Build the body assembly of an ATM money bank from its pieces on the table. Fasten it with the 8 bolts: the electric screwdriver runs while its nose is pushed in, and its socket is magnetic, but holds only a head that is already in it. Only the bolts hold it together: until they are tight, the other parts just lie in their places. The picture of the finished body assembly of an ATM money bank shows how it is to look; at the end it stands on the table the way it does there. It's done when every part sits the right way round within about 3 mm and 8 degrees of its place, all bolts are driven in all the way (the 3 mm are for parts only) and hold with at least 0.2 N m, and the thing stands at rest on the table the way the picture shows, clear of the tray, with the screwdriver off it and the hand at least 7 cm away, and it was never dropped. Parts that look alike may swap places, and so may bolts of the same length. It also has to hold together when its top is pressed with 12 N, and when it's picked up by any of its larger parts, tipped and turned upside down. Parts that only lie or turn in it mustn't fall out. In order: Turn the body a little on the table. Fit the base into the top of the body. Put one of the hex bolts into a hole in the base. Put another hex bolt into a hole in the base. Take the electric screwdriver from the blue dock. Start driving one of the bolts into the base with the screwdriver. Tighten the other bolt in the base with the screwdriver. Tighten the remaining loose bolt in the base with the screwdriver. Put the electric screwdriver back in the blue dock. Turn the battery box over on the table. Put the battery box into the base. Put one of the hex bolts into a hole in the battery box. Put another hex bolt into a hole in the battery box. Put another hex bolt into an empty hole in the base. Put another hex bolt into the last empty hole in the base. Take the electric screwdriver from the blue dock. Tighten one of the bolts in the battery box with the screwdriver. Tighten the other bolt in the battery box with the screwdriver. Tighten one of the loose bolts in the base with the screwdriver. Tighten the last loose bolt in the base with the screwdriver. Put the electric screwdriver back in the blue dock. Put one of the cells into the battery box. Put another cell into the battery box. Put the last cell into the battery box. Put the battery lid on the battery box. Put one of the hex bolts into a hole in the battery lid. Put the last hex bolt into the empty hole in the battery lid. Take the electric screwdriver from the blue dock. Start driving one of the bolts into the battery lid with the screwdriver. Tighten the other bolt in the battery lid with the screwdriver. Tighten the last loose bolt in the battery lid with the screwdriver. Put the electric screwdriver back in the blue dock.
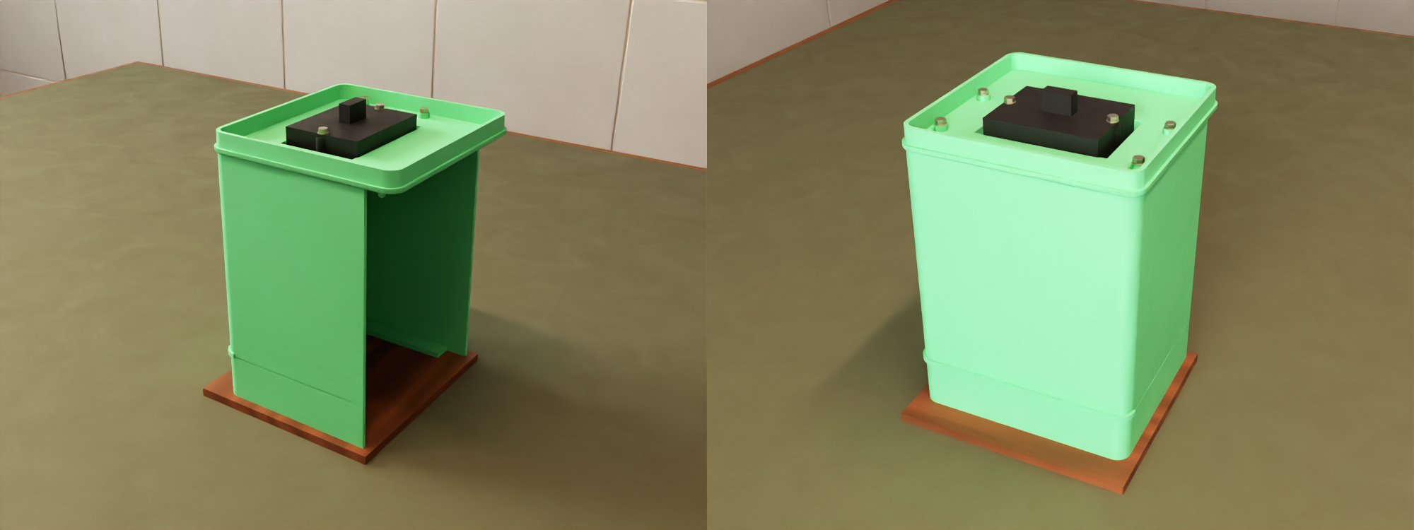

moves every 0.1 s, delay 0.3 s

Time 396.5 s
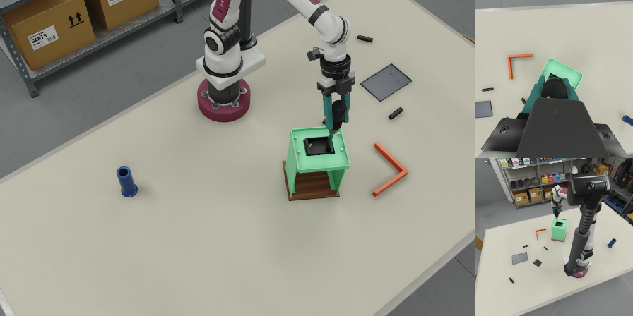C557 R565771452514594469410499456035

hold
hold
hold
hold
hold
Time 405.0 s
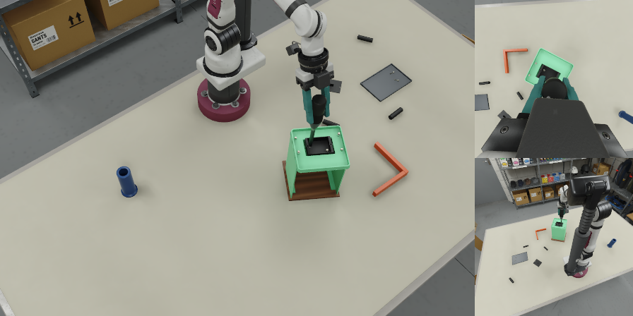C557 R554769455516594470410501456035

R500505500
hold
R500505500
hold
R500506500
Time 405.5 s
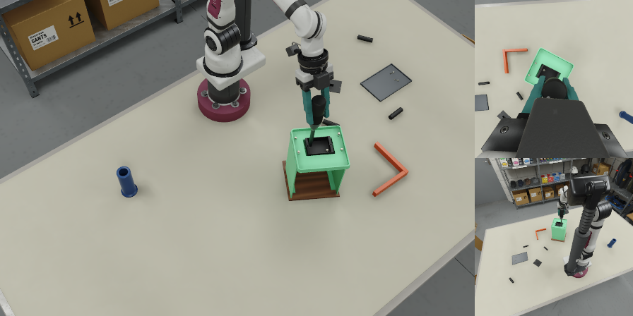C557 R553770455516594470410501456035

hold
hold
hold
R500506499
hold
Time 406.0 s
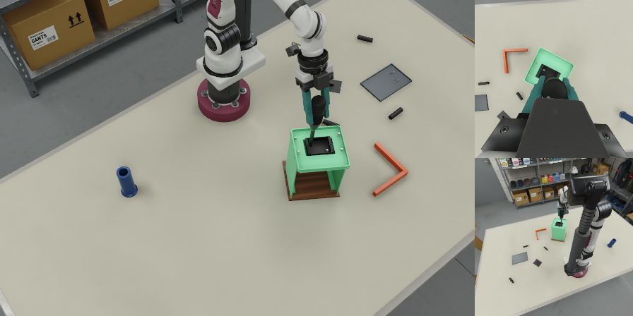C557 R553770455516594470410501456035

R500507500
R500506500
hold
hold
hold
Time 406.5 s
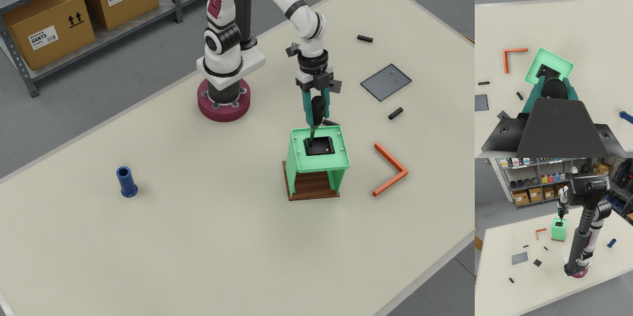C557 R553770455516594470410501456035

hold
hold
hold
hold
hold
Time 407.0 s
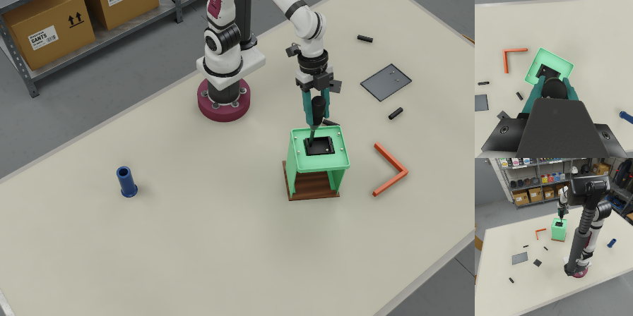C557 R554770455516594470410501456035

R500506500
hold
hold
R500506500
hold
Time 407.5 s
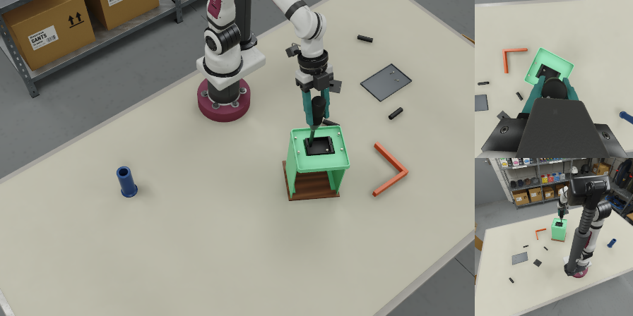C557 R554771455516594470410501456035

R500507499
hold
hold
R500506500
hold
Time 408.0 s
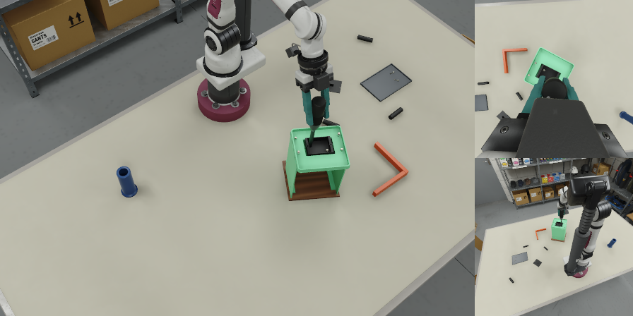C557 R554771455516594470410501455035

hold
R500507500
hold
hold
hold
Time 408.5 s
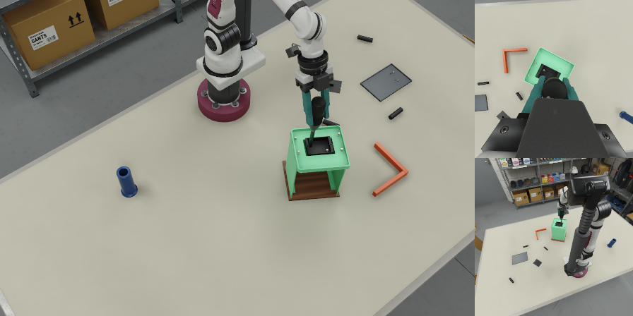C557 R554771455516594470410501455035

hold
hold
hold
hold
hold
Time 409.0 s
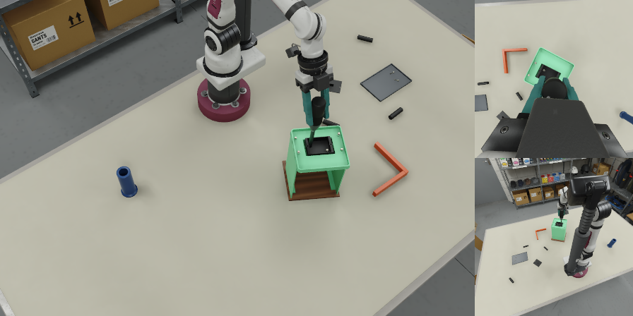C557 R554771455516594470410501455035

hold
R500507500
hold
hold
hold
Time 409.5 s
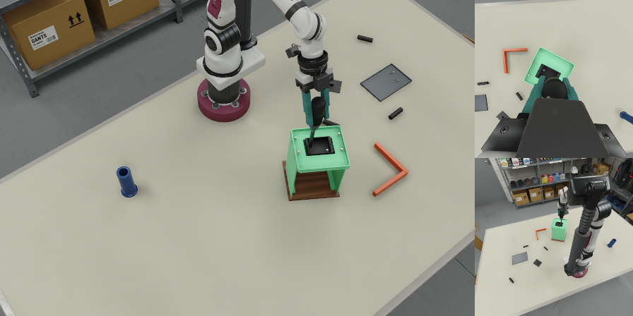C557 R554771455516594470410501455035

hold
hold
hold
hold
hold
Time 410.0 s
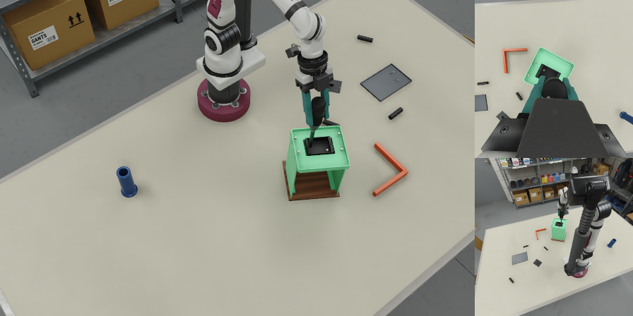C557 R554771455516594469410501455035

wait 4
R500506499
R500504500
R500501500
R500499500500500501500
R501499500500500502500
R503500501499500503500
R506501500499500505500
R507502500500500506500
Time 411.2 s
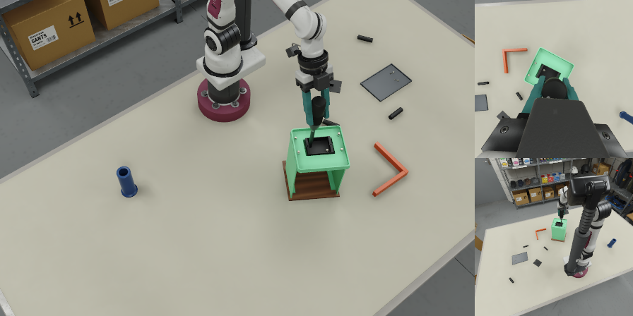C557 R554770455515594470410500456035

R507502500499500506500
R507502500499500506500
R508502500499500507500
R508502501499500507500
R509503501499500507500
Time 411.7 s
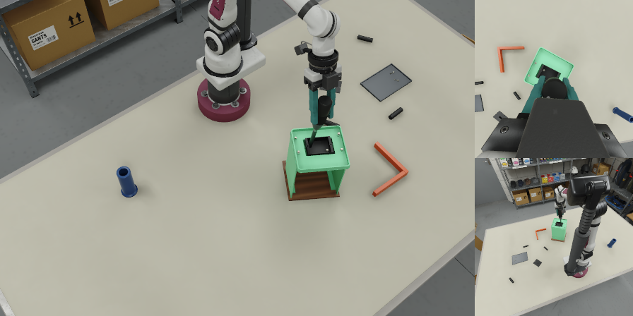C557 R557770455506595469411491456035

R509503500499499507500
R509503500500499506500
R508503500499499506500
R509503501499500506500
R508504501499500506500
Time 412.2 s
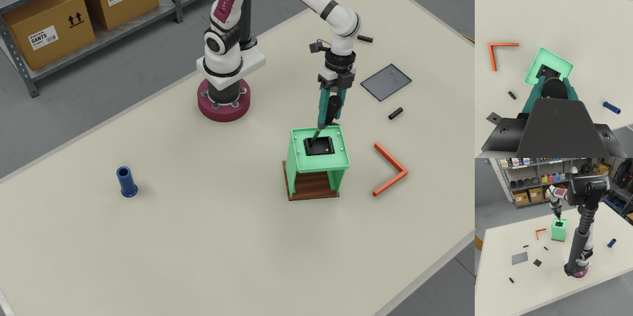C557 R561771456493594468413478456035

R508504501499499505500
R507504501500499505500
R506504501500500505500
R506502501500500503500
R505499500500500501500
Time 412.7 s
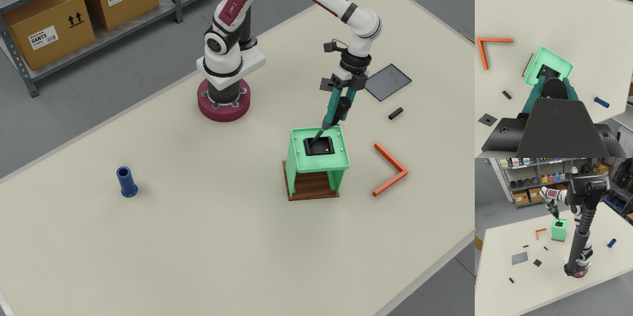C557 R565772456481592466417466456035

R506494500
R507488500
R508480504501499493500
R510473508502499484500
R511473510503499476500
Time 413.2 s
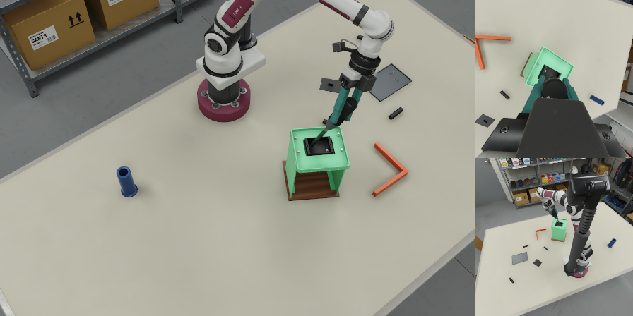C557 R568772456477591466418463457035

R510478511503500474500
R506489509502501479500
R503500506501501488500
hold
R500501501500500499500
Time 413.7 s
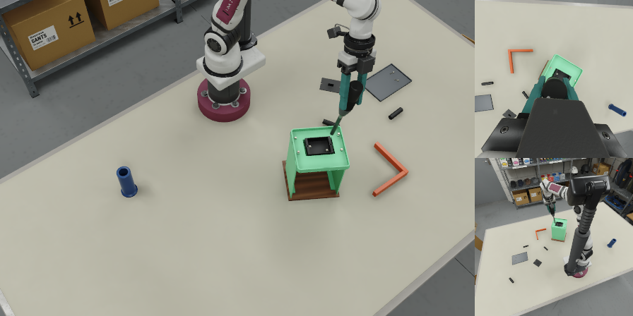C557 R573760461509595469411494455035

hold
hold
hold
hold
hold
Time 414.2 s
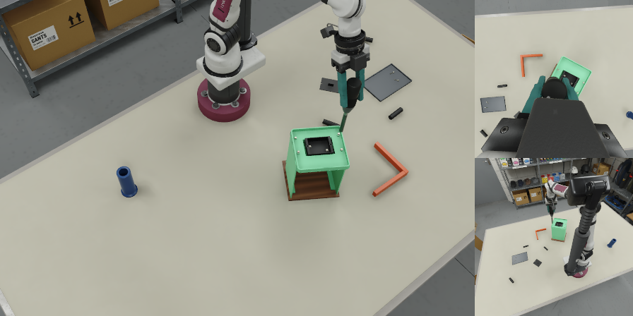C557 R574761462516594469410501456035

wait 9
R500502501
R499507502
R499509502
R499509501
R499507501
R499505500
R499504500
R499503500
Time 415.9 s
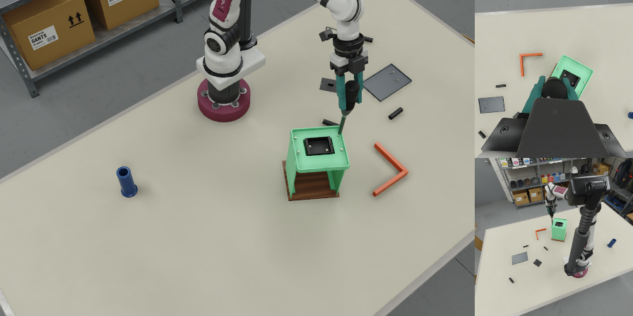C557 R573765462516594469410500456035

hold
hold
hold
hold
hold
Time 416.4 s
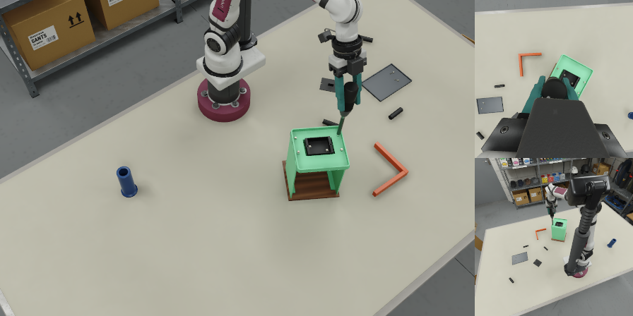C557 R573766462515594469410500456035

hold
hold
hold
hold
hold
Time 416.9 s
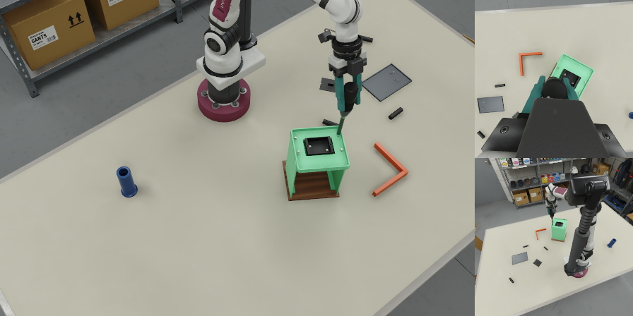C557 R573766462516594470410501456035

R500502500
R500504500
hold
R500504499
R500505499
hold
R501504500
R500505500
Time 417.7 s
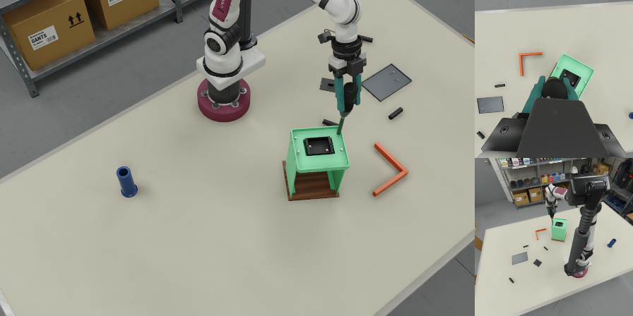C557 R573767462516594470410501456035

hold
R500505499
R500506499
hold
hold
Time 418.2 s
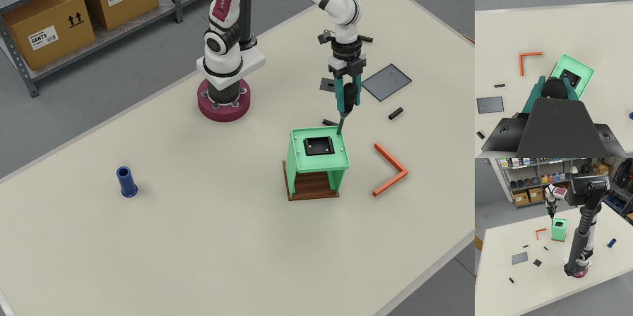C557 R573767462516594470410501456035

hold
hold
hold
hold
hold
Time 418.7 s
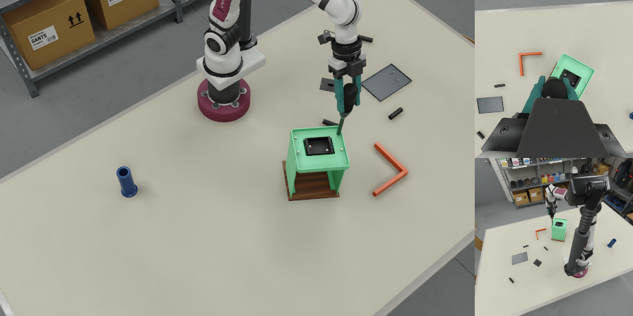C557 R573767462516594470410501456035

hold
hold
hold
R500505500
hold
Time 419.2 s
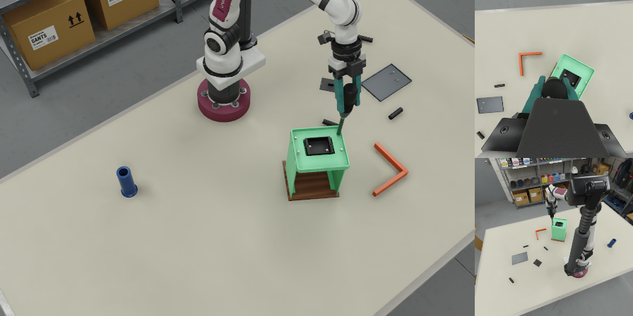C557 R573767462516594470410501456035

hold
R500505499
hold
hold
R500506500
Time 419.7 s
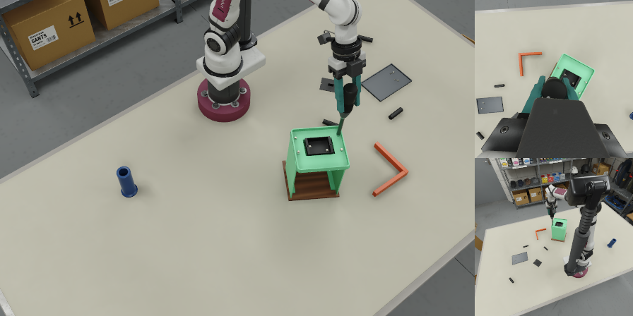C557 R573767462516594470410501456035

hold
hold
hold
hold
hold
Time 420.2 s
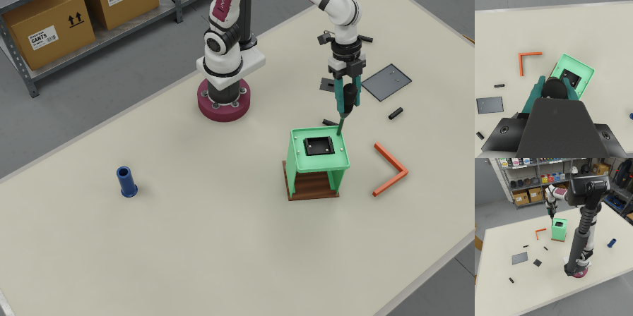C557 R573768462516594469410501456035

hold
hold
hold
hold
hold
